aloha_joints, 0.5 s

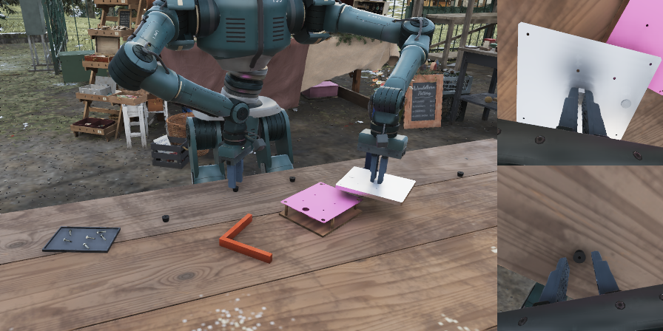R joints 76 29 -126 123 -127 64 62, 254 -109 34, 0 0 -100, 71 -71 0, 32. L joints 80 42 -108 92 -99 66 1, 469 212 90, 0 0 -100, -80 -60 0, 8. Torso joints 453. Base. Camera 1267 -440 557, -86 31 -41, 34 94 0
[1.403, 0.730, -1.880, 1.614, -1.725, 1.154, 0.010, 0.07, 1.318, 0.506, -2.203, 2.145, -2.223, 1.112, 1.085, 0.29, 0.453, 0.000, 0.000, 0.000]

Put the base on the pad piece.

[1.390, 0.642, -1.853, 1.623, -1.747, 1.189, 0.481, 0.00, 1.317, 0.506, -2.204, 2.144, -2.226, 1.111, 1.085, 0.29, 0.453, 0.000, 0.000, 0.000]
